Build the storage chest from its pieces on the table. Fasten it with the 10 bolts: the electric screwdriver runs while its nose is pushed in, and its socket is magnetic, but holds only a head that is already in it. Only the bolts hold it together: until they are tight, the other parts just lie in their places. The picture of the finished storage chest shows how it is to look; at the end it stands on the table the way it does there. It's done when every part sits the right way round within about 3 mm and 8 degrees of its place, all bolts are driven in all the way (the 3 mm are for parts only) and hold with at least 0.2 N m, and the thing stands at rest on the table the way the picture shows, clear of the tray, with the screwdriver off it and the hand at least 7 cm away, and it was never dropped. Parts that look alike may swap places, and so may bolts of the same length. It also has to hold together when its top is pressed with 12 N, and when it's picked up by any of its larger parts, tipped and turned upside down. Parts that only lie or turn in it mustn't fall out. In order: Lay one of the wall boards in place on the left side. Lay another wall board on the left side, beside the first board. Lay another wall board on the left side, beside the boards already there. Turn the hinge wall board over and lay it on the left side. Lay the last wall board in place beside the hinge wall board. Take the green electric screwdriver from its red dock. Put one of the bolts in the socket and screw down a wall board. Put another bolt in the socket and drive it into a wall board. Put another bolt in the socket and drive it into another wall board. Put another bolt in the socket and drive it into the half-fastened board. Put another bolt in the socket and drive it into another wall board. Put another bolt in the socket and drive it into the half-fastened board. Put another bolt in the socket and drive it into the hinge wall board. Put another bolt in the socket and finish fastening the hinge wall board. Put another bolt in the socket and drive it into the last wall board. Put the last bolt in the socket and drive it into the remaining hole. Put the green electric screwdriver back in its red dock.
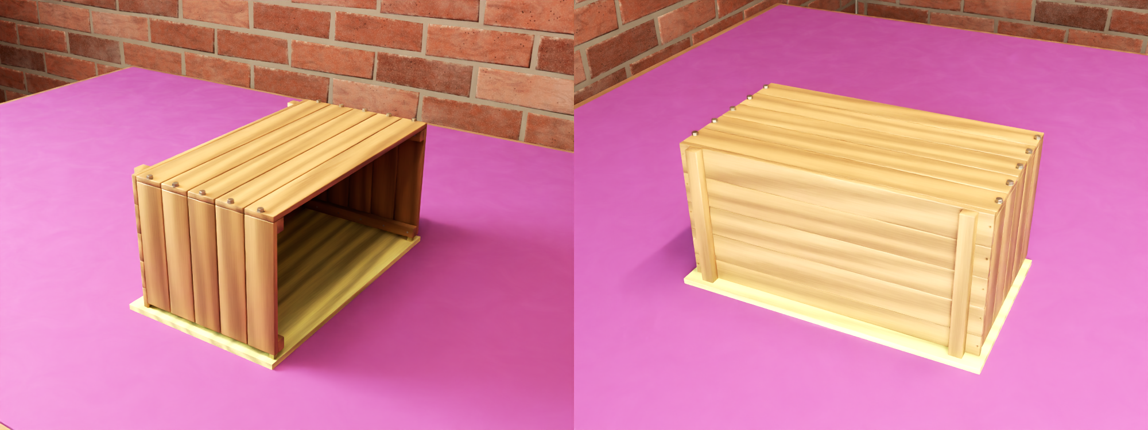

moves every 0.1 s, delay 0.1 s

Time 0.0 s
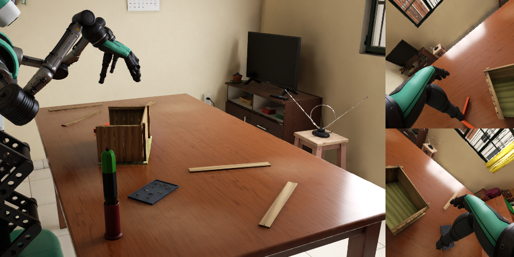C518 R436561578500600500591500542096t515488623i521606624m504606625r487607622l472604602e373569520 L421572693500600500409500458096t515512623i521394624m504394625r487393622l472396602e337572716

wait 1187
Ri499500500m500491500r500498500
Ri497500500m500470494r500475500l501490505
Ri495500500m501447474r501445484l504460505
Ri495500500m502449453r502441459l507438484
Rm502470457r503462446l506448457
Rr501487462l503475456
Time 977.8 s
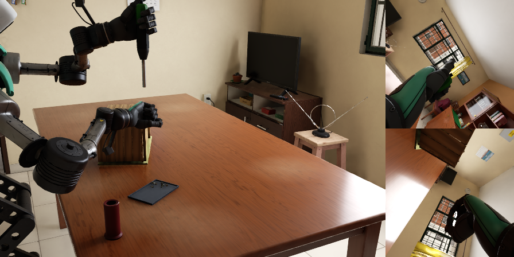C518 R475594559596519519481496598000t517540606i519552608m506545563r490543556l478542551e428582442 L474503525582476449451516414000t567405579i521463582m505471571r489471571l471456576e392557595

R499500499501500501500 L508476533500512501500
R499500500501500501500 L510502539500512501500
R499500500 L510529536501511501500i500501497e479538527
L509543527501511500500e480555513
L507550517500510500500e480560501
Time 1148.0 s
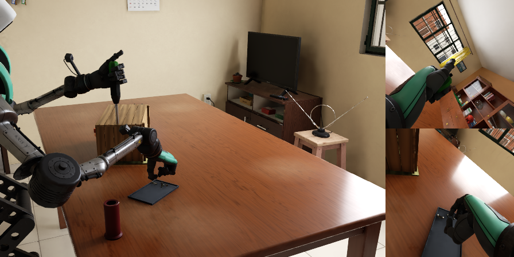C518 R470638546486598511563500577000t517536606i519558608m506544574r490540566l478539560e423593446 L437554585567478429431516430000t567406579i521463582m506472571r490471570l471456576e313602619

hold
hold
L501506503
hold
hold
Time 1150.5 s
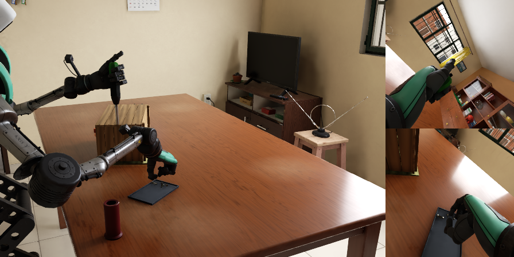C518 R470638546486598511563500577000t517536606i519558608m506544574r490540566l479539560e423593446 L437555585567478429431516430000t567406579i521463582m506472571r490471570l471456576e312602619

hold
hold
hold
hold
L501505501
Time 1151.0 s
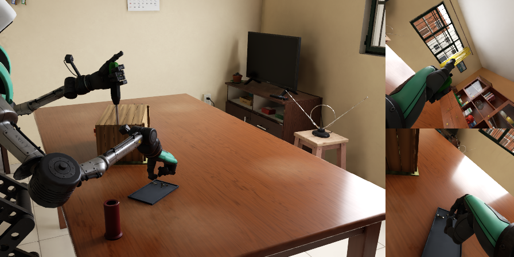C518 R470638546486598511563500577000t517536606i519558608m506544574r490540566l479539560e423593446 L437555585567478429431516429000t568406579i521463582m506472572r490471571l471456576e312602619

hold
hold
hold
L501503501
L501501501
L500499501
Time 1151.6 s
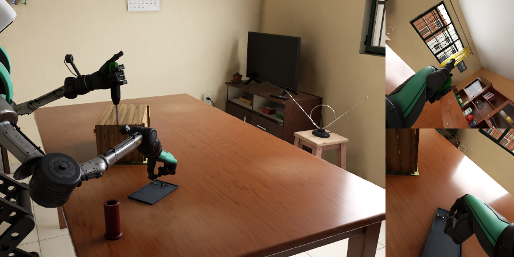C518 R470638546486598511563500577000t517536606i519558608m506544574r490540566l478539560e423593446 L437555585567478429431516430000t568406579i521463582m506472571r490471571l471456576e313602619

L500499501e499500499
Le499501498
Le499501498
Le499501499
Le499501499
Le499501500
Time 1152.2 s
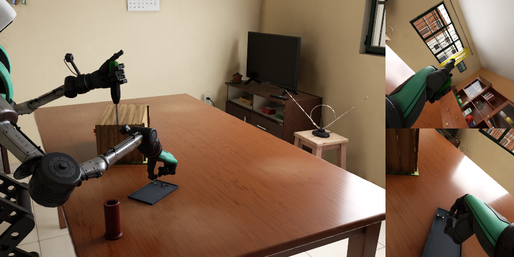C518 R470638546486598511563500577000t517536606i519558608m506544574r490540566l478539560e423593446 L437554585567478429431516429000t567406579i521463582m506472571r490471571l471456576e313602619

Le499501500
Le499501499
R500499500 Le499501499
Le499501499
Le499501499
Le499500499
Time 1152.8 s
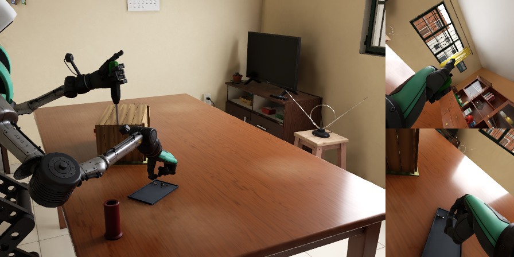C518 R470638546486598511563500577000t517536606i519558608m506544574r490540566l478539560e423593446 L437554585567478429431516430000t567406579i521463582m506472571r490471571l471456576e313602619

Le499500500
hold
hold
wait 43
R499501501500501500500 L500501501500497500500e500505494
R497504503500502500500 L501501502500493500500
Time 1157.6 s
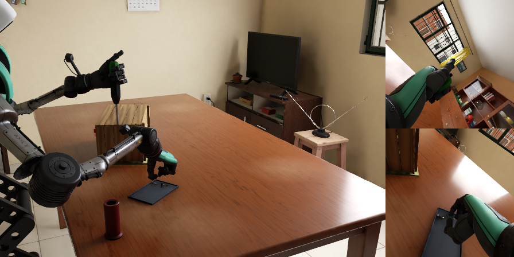C518 R470638546486598511563500577000t517536606i519558608m506544574r490540566l478539560e423593446 L437554585567478429431516430000t567406579i521463582m506472571r490471571l471456576e313602619

R495506506500503500500 L502501502499493500500e502514485
R495507506500504500500
R495507506500505500500 L500501501500500500500
R496507505500504500500 L499500500500503500500
R498506504 L500499500500503500500
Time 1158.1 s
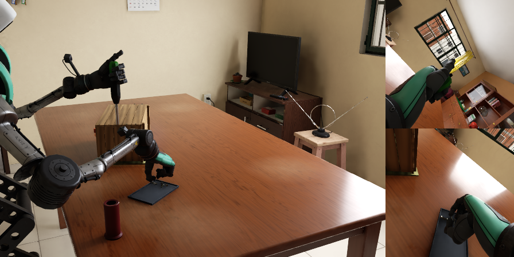C518 R468641548487598512568500573000t517536606i519558608m506544574r490540566l478539560e422595448 L438554586572477434436516425000t567406579i521463582m506472571r490471571l471456576e314605615

R499505502500501500500
R499505501 L501499501
R499504500 L500497501
R499504500 L499496501
R500503500 L499494500
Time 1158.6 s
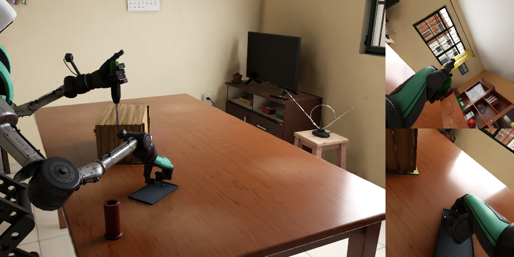C518 R467644550487598512570500572000t517536606i519558608m506544574r490540566l478539560e421596449 L438554586570477432434515426000t567406579i521463582m506472571r489471570l471456576e314603617

R500502500 L499494499
hold
hold
R499500500
hold
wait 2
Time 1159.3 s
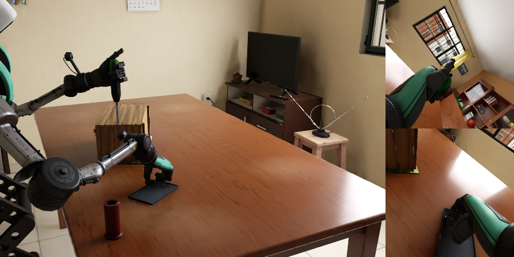C518 R467645550487598512569500572000t517536606i519558608m506544574r490540566l478539560e421597449 L438552586570477432434516427000t567406579i521463582m506472571r489471570l471456576e314603618

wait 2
Rt500503500i500495500
Rt500504500
Ri500495500
Rt500503500i500496499
Rt500503500
Rt500500499
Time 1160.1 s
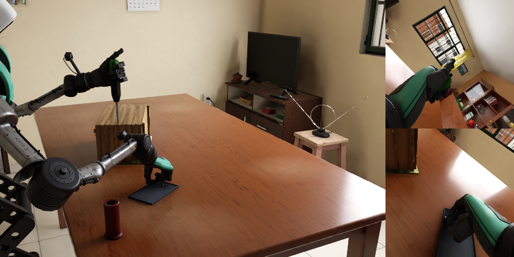C518 R467645550487598512569500572000t517540606i519553608m506544574r490540566l478539560e421597449 L438552586570477432434516427000t567406579i521463582m506472571r489471570l471456576e314603618

Rt501503498i501495498m500500498r500501498l500500498
Rt501504497i501494497m500500497r500500497l501500497
Rt501504498i501495497m500500497r500500497
Rm500500497r500500497l501501497
Rm500500497r500500497
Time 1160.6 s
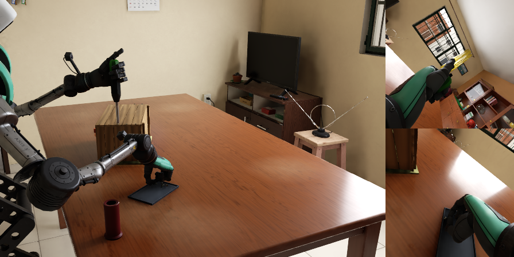C518 R467645550487598512569500572000t517540606i519551608m506544571r490540563l479539557e421597449 L438552586570477432434516427000t567406579i521463582m506472571r489471570l471456576e314603618

Rm500500497r500500497l500500498
R501500499m500500497r500500497l500500498
R502500497m500500497l500500498
R503500495500501500500m500500497r500501497l500501498
R503499493500502500500m500500497l500501498
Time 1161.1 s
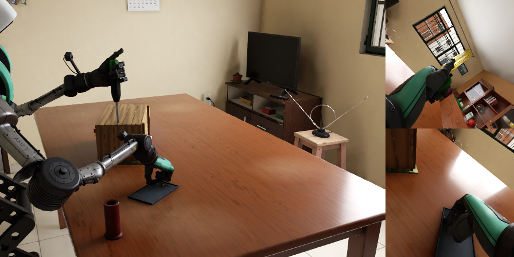C518 R467645549487598512570500572000t517540606i519551608m507544566r490540559l479540553e421597449 L438552586570477432434516427000t567406579i521463582m506472571r489471570l471456576e314603618

R501499493500503499500
R499499492500504499500m500501498r500501499l500501499
R497499492500505500500l500501499
R497500493500505500500r500501499
R496500493500505500500r500501499
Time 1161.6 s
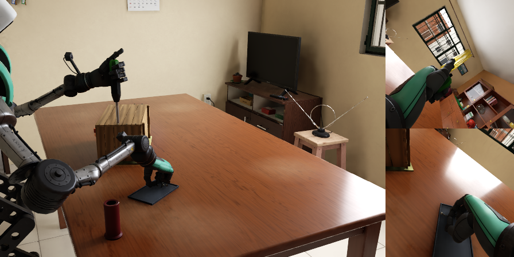C518 R467645545488598513574500567000t517540606i519551608m507545563r490542557l478542551e419596445 L438552586570477432434516427000t567406579i521463582m506472571r489471570l471456576e314603618

R497500493500505500500r500501499
R497500492500505500500e498498492
R497500492500505500500
R496500493500505500500
R496500493500504500500
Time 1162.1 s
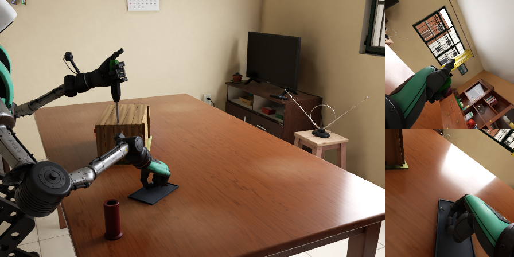C518 R466645542490598514580500560000t517540606i519551608m507545563r490543556l478542551e417596442 L438552586570477432434516427000t567406579i521463582m506472571r489471570l471456576e314603618

R497499494500503500500i501496498r499500500
R498499497500502500500t500501499i500500499m500500502r500500503l500499501
Rt500498500i499504500m500499507r500498508l501498506
R500499500t500496501i499506500m500499511r500498506l501498505
Rr500499503
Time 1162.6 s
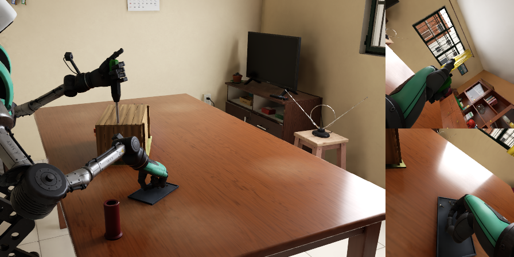C518 R465645540490598515583500556000t517539606i519554608m507544567r490541561l478540554e416597440 L438552586570477432434516427000t567406579i521463582m506472571r489471570l471456576e314603618

Rr500500502l500500502
Rt500499500r500500502
Rl500500502
Rr500500502l500500502
Rr500500502
hold
Rl501499501
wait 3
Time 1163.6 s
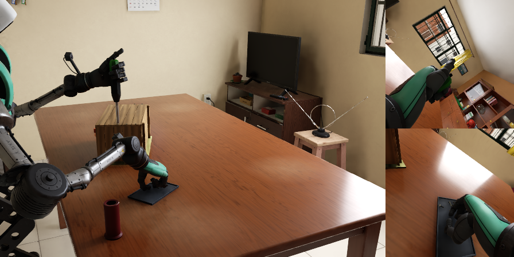C518 R465645540490598515582500557000t517536606i518558608m507544574r490541566l479539560e416596440 L438552586570477432434516427000t567406579i521463582m506472571r489471570l471456576e314603618

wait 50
L499495499
R500497500 L500487499e504492510
R500495500 L504478497500501501500
R500493500 L512470489500503501500
R501492499 L521467481501505501500e541483519
R502490499 L529467475501506500500e550481515
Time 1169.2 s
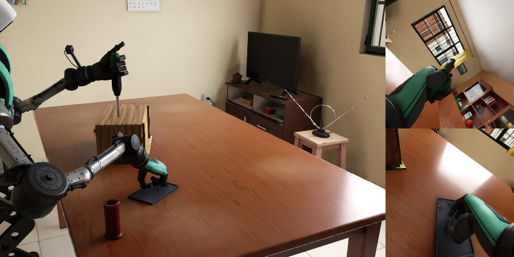C518 R465644540490598515583500556000t517536606i518558608m507544574r490541566l479539560e416596440 L440545584569476431432515428000t567406579i521463582m506472571r489471570l471456576e320600622

R502488498 L533468473501507500500
R502486497 L533467473501508501500
R502487495 L533467474501508501500
R503492495 L533466474501508501500
R502499495 L533468474501507501500e546468498
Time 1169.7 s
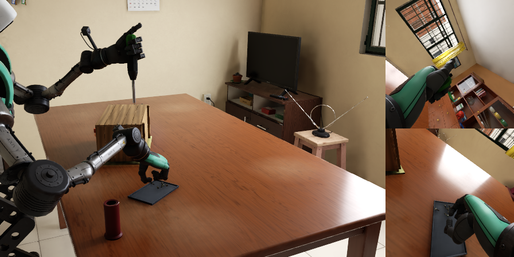C518 R466638539490598515583500556000t517536606i518558608m507544574r490541566l479539560e418594439 L456528571559476423424515437000t567406579i521463582m506472571r489471570l471456576e347589626

R501505497 L532470476501507501500
R500507499 L529475480501506501500
R499506499 L521480485501504501500
R499504499 L513487490501502501500
L505493495
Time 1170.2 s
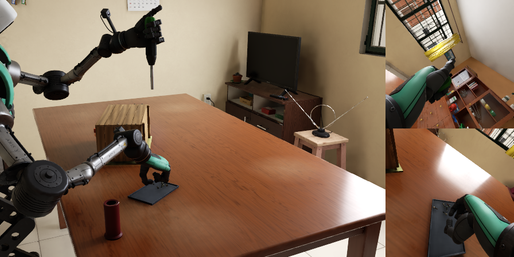C518 R467639537490598515582500557000t517536606i518558608m507544574r490541566l479539560e417594438 L471515559549477416416515447000t567406579i521463582m506472571r489471570l471456576e366575624

hold
hold
hold
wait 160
R500497502
R501494506500498500500 L499499500500501500500
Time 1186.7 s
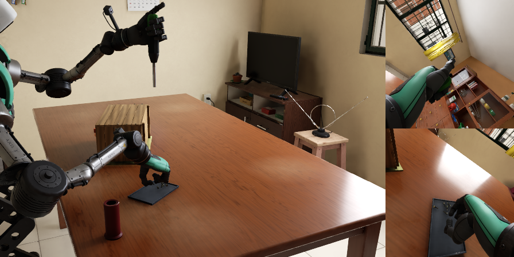C518 R467640537490598515582500557000t517536606i518558608m507544574r490541566l479539560e417594438 L473513558549477416416515448000t567406579i521463582m506472571r489471570l471456576e368573623

R502492513500496501500
R503492520500494501500 L499499501
R502497520500494500500 L499499501
R500504512
R499508504
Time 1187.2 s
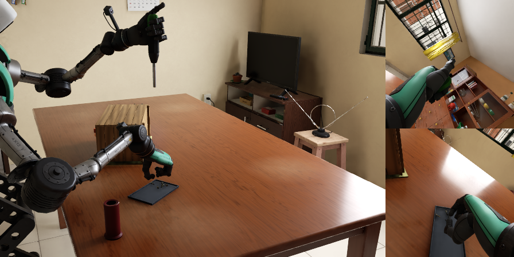C518 R468637544488598514578501562000t517536606i518558608m507544574r490541566l479539560e420595444 L473513558548477415416514448000t567406579i521463582m506472571r489471570l471456576e368573623

R499505500500499500500
hold
hold
hold
L499499500
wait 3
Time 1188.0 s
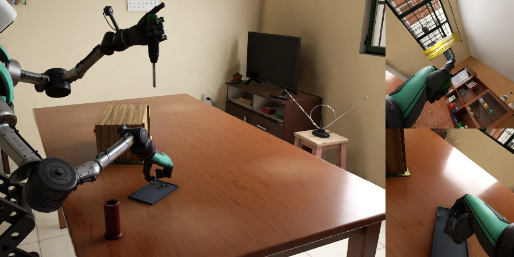C518 R468640545488598513577501564000t517536606i518558608m507544574r490541566l479539560e420595445 L473513558548477415416515448000t567406579i521463582m506472571r489471570l471456576e367573623

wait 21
R498501502500499500500
R496505506500496499500
R495508508500493499500
R495509507500492500500
R496508506500494500500
R497508503500497500500
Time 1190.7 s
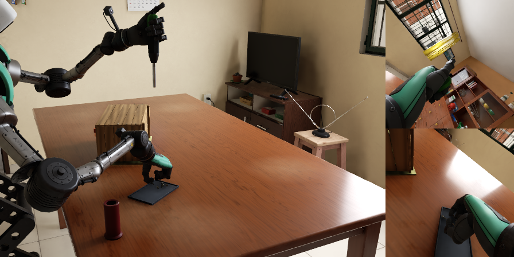C518 R466643548488599512572500570000t517536606i518558608m507544574r490541566l479539560e420596447 L473513558548477415416514448000t567406579i521463582m506472571r489471570l471456576e367573623

R498507501
R499506500
R499504500
R499502500
hold
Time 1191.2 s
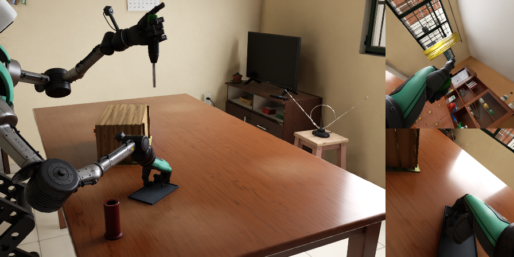C518 R466646549487599512570501572000t517536606i518558608m507544574r490541566l479539560e420597448 L473513558548477415416515448000t567406579i521463582m506472571r489471570l471456576e367573623

R499500500500499500500
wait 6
R500501500t500499501
hold
Ri500501501
R500502500
hold
hold
hold
hold
Ri499501501
hold
hold
hold
Rt500502501i500497501
Rt500504500i501495500
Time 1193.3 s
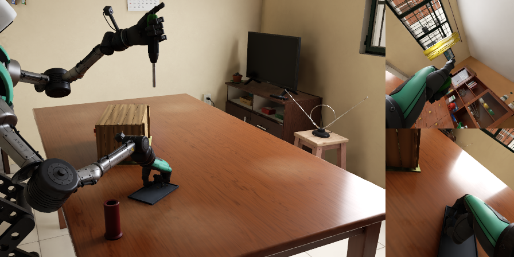C518 R465646549487599512569500572000t518536606i518557608m507544574r490541566l479539560e420597448 L472513558548477415416515448000t567406579i521463582m506472571r489471570l471456576e367573623

hold
Rt500503500i501496500
Rt500498500i499500500
Rt500500499i500498499r500500499l500500499
Rt500503498i500496498m500500497r500500497l500500497
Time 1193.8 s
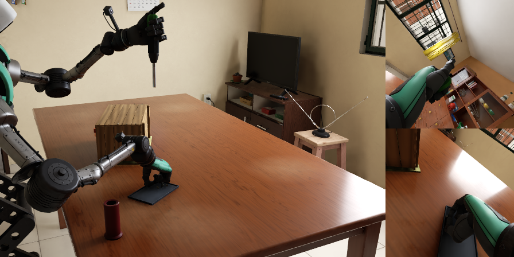C518 R466646549487599512569500572000t518539606i519553608m507544574r490541566l479539560e420597448 L472513558548477415416515448000t567406579i521463582m506472571r489471570l471456576e367573623

hold
R499501499m500500497r500500497l501500497
Rm500500497r500500497l501501497
Rm500500497
Rm500500497r500500497l500500498
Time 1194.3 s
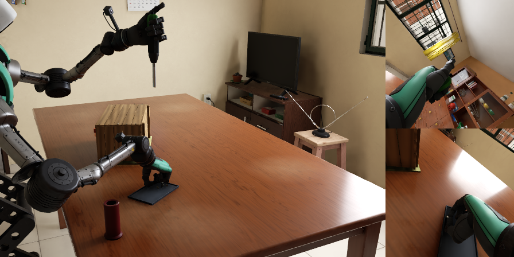C518 R466646549487599512569500572000t518539605i519552607m507544570r490540561l480539555e420597448 L472513558548477415416515448000t567406579i521463582m506472571r489471570l471456576e367573623

Rm500500497r500500497l500500498
Rm500500497l500500498
Rm500500497r500501497l500501498
Rm500500497 L500499499501499500500
Rl500501499 L500500498
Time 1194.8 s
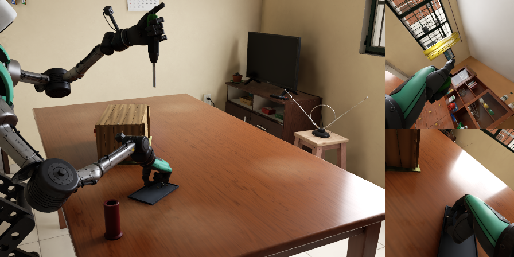C518 R466646549487599512569500572000t518539605i519552607m507544565r490541558l479540552e420597448 L472513558548477415416515448000t567406579i521463582m506472571r489471570l471456576e367573623

R500497500m500501498r499501499l500501499 L501500497500498500500
R500490500 L501499498
R501480501504502501500r500501499 L501499498501498500500e502501497
R501474501508504503500t501504498i501496497r500502499l500501500 L501500497501497500500
R502474501512505505500 L501500495501497500500
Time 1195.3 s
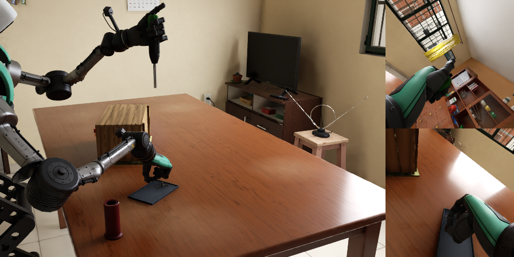C518 R466641549487598515570499571000t517539606i519552608m507545563r490542556l478541551e420596447 L473514558551477417418515445000t567406579i521463582m506472571r489471570l471456576e369575621

R503478501515507506500 L502500495500496501500
R504482502517508506500i501496498 L503500496500496501500
R504484502517508506500 L503501497501496500500e505505493
R503483502517507507500e493501489 L502499497501496500500
R502483502517507507500 L502500497501495500500
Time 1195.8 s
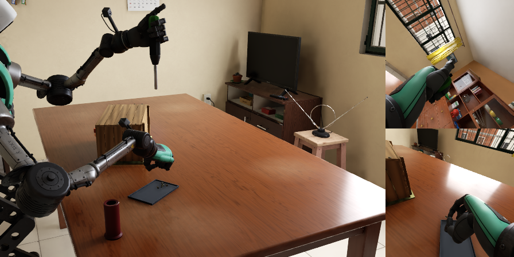C518 R468630551480588543579488560000t518539606i520552608m507545563r490543556l478542551e417597442 L475515556556477421421515440000t567406579i521463582m506472571r489471570l471456576e371579617

R503483501517508506500 L501499496500495500500
R501484501517508506500 L502501495500496501500
R502483502517508506500 L502499495500496500500
R502484503517508507500 L502500496501496500500
R502485503517508507500 L502500496501495500500
